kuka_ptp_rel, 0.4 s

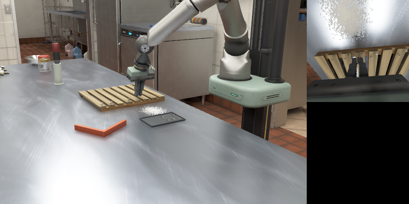R joints -41 47 -53 109 31 42 64, 531 -54 53, 1 -28 -96, 100 1 0, 6. Torso joints 446. Base. Camera 1164 1214 455, -46 -83 -30, -87 49 0

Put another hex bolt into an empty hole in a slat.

PTP_REL {A1 0.40, A2 0.38, A3 0.52, A4 0.10, A5 0.35, A6 -0.58, A7 -0.19}
GRIP(0.0)
